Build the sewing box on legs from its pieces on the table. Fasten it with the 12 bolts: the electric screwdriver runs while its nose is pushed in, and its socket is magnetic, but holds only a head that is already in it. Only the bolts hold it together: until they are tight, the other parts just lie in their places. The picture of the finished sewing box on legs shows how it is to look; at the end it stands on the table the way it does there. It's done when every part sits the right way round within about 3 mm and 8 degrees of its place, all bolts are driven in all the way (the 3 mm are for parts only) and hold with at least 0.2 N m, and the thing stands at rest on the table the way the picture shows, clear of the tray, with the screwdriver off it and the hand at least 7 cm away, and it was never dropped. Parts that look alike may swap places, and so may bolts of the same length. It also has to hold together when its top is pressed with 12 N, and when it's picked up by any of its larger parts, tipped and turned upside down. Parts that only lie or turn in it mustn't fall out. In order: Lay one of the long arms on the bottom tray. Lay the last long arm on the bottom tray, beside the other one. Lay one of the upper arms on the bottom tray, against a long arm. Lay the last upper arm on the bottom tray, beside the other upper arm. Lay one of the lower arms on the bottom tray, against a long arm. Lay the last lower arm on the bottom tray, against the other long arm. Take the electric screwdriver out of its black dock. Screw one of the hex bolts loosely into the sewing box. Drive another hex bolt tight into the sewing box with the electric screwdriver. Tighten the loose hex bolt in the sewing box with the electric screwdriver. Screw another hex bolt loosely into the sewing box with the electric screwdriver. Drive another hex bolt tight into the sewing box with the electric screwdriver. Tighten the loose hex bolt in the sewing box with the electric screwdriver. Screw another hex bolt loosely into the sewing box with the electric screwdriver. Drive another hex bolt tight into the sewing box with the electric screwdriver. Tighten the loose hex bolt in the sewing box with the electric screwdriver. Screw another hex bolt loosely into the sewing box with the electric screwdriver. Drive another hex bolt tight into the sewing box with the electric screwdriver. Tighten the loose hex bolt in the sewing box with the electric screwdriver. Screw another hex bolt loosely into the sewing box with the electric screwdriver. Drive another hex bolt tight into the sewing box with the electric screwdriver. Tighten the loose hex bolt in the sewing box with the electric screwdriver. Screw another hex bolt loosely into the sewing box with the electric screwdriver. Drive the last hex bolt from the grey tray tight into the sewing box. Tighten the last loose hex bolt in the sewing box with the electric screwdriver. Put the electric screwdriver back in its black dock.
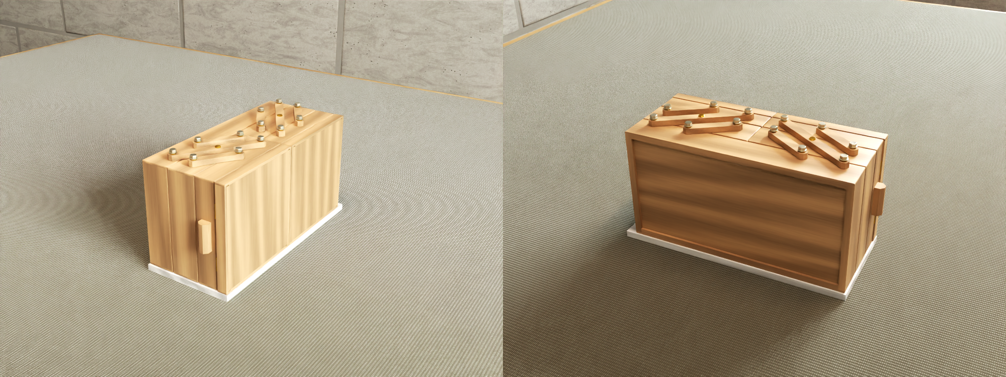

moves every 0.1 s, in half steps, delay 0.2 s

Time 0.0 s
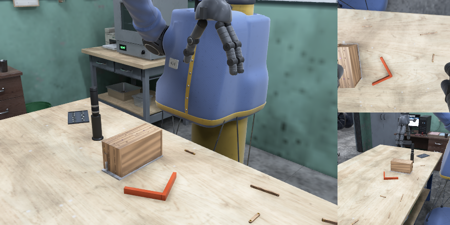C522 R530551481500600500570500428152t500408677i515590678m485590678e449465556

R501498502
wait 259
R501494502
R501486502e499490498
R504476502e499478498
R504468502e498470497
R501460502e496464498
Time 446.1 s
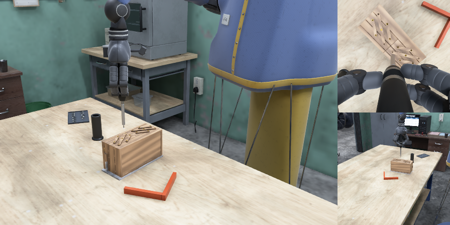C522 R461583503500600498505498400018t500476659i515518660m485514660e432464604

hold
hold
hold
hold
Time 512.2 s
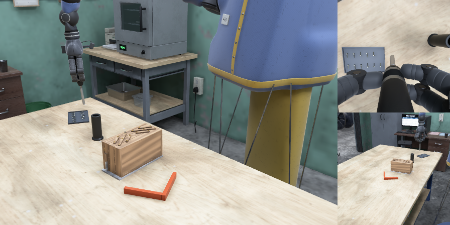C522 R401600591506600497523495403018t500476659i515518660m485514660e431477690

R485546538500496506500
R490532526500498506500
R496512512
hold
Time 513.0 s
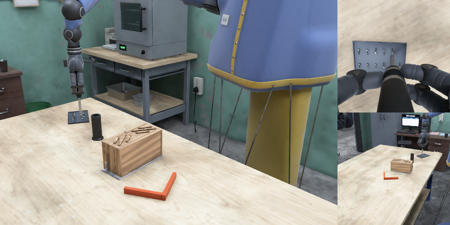C522 R396614602500600497526497403018t500476659i515518660m485514660e432483697

hold
hold
hold
hold
hold
hold
hold
hold
hold
hold
hold
hold
hold
hold
hold
hold
hold
hold
hold
hold
hold
hold
hold
hold
hold
hold
hold
hold
hold
hold
hold
hold
hold
hold
hold
hold
hold
hold
hold
hold
hold
hold
Rm500491495
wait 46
R504498500
R508506500
R512516502
R510516500
R506510500e496520502
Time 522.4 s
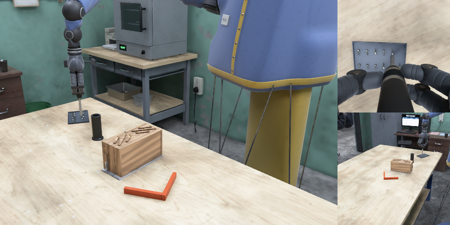C522 R397616602500600497526497403018t500476659i515518660m485514660e431485697

R502504498e498524506
R502502498
R504500500500506500500e498520504
R506498498500514500500
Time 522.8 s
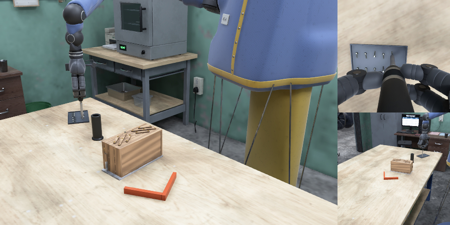C522 R398618602500600497526497403018t500476659i515518660m485514660e431488697

R506500498500524500500
R506500498500532500500
R506500498500534500500
R508498498500536500500
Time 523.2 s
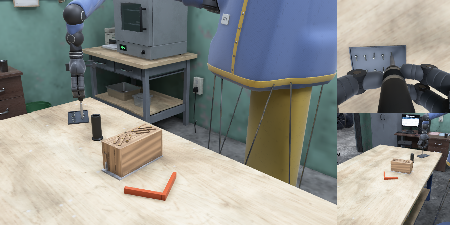C522 R398618602500600497513497401018t500476659i515518660m485514660e431490699

R508498498500536500500e500508500
R508498498500536500500
R508498498500536500500
R506500498500536500500
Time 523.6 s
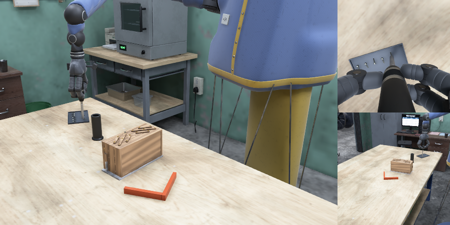C522 R399618601498600497483497402018t500476659i515518660m485514660e431492699

R506500498500536500500
R508498498500538498500e498506500
R508498498500538498500
R508500498500536500500
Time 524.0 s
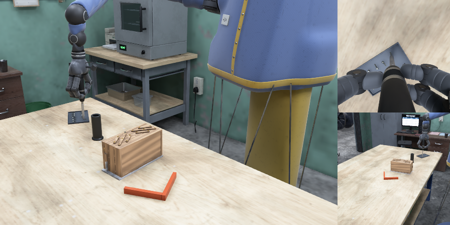C522 R400618601498600497460497409018t500476659i515518660m485514660e431493699

R508498498500536500500e500506502
R506498498500536500500e500494496
R506498498500536500500
R508498498500536500500e500504500
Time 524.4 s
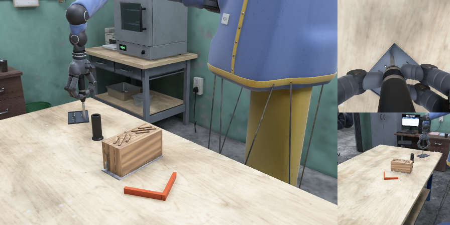C522 R401619601497600498434497425018t500476659i515518660m485514660e431493699

R508500498500536500500
R508500498500536500500
R508498498500536500500
R508498498498534500500e500506502
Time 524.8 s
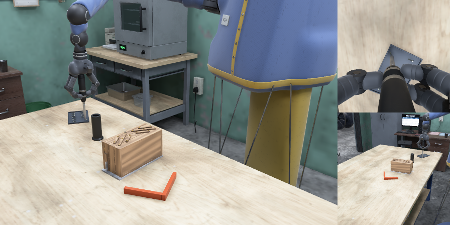C522 R401619600497600499418496443018t500476659i515518660m485514660e431493698

R506498498498530500500
R506498496500526500500
R512498492500518500500
R516498490500508500500
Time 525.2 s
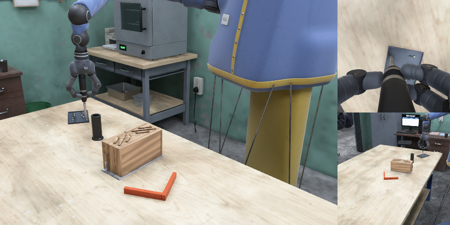C522 R402618600496600499406496467018t500476659i515518660m485514660e431494698

R512498492
hold
hold
hold
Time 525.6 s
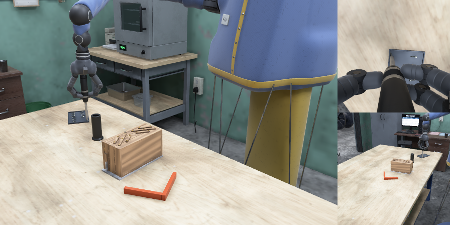C522 R404618599496600499405496471018t500476659i515518660m485514660e430494698

hold
hold
hold
hold
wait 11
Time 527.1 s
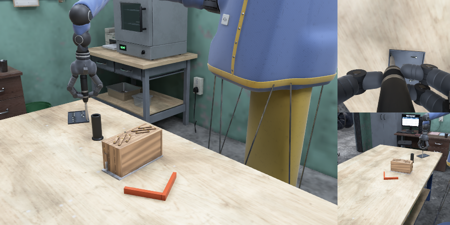C522 R404618599496600499405496470018t500476659i515518660m485514660e430494698

hold
hold
hold
Rt500513494
hold
hold
hold
hold
hold
hold
hold
Rm500491496
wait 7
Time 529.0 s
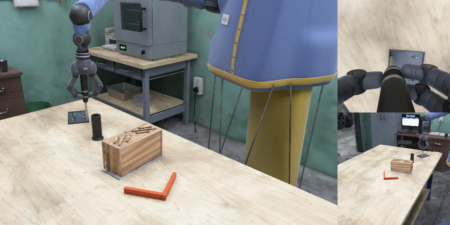C522 R404618599496600499405496470018t500476659i515518660m485514660e430494698

hold
hold
hold
hold
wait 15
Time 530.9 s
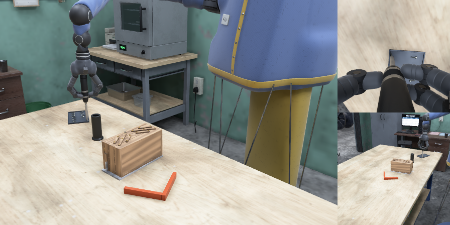C522 R404618599496600499405496470018t500476659i515518660m485514660e430494698

hold
hold
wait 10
R506494498
R506490500500502500500
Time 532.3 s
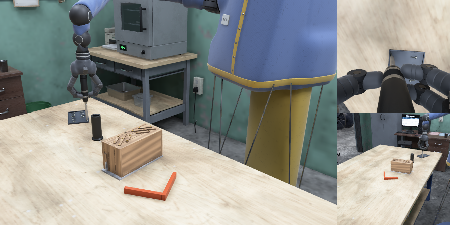C522 R404618599496600499405496470018t500476659i515518660m485514660e430494698

R504486500498502498500
R498486504494502496500
R492490512488506494500
R486494520482510490500
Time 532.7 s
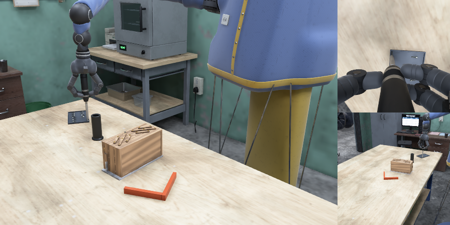C522 R404617599498600497404497472018t500476659i515518660m485514660e431494700

R482498524476512484500e533526568
R480502528472512482500
R480504528472512482500
R478504528472512482500
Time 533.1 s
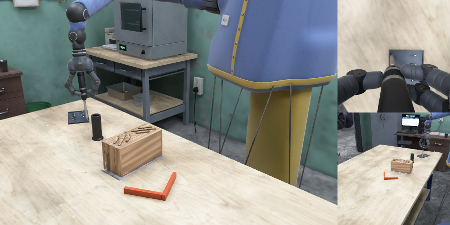C522 R401618604508598481402504480018t500476659i515518660m485514660e438499714

R478508528474512480500
R480508528474514478500e523530540
R480510526474514478500
R480514526474512480500
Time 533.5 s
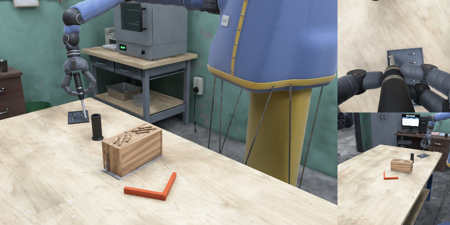C522 R395619610521589459402518488018t500476659i515518660m485514660e444506724

R480518526474512480500
R480516524474512478500
R484518522474510476500
R484522520476510476500
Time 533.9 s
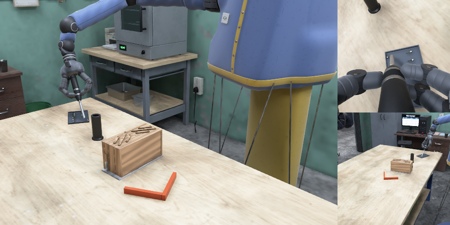C522 R391623614530577444405530491018t500476659i515518660m485514660e447513729

R486522520476510476500
R486522518476508476500
R488524516478508478500
R490522510482506480500
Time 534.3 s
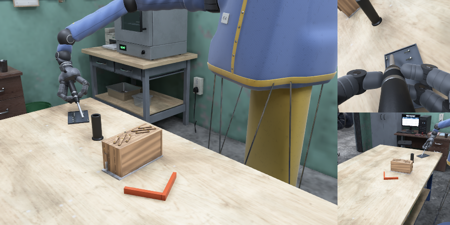C522 R387629619540557428413548490017t500476659i515518660m485514660e446521727

R494514508486504486500
R496506506492504490500
R500502502496502496500
R502498498
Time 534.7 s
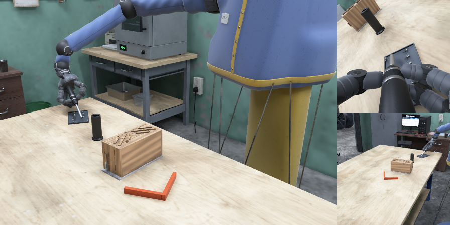C522 R385632621543546422418556488017t500476659i515518660m485514660e445528724

hold
hold
hold
hold
hold
hold
hold
hold
hold
hold
hold
hold
hold
hold
hold
hold
hold
Rm500491495
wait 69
Rm500490494
hold
hold
hold
hold
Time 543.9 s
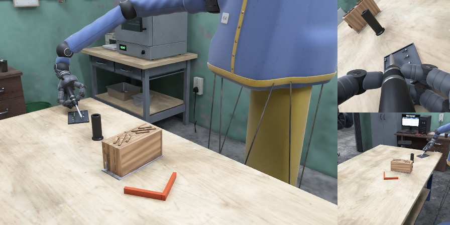C522 R385632620543545422418556487017t500476659i515518660m485514660e445529724

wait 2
R510498502
R520502508500502500500
R524504510
R522504508
R514508504
R510510498
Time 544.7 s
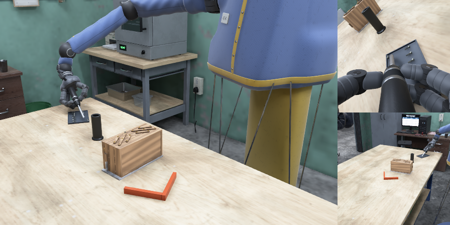C522 R389634622542545422418556488017t500476659i515518660m485514660e448530728

R508506496
R512500498
R514496498
R514496496
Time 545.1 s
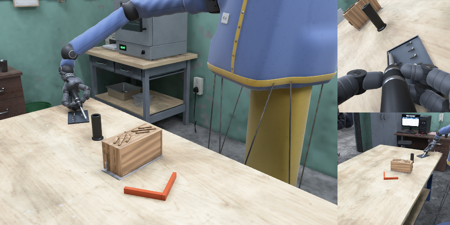C522 R391636622543545421418556488017t500476658i515518660m485514660e448531728

R510496496
hold
hold
hold
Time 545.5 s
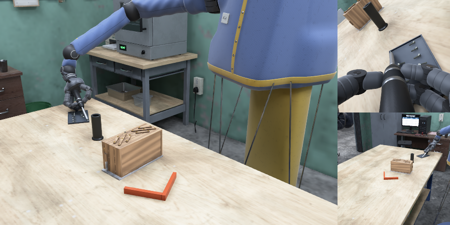C522 R392636621542545421418556488017t500476658i515519660m485514660e449531729

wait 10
R504496498
hold
R504496496
hold
R502496500
hold
